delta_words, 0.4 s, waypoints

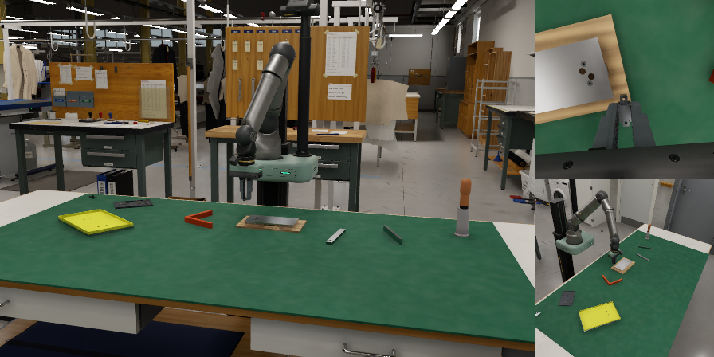R -75 444 1891, 0 100 0, -93 0 37, 13. Base. Camera 532, 0 20 98, 100 -1 0

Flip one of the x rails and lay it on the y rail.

R right 131 down 10 near 70 ccw 7 close 5
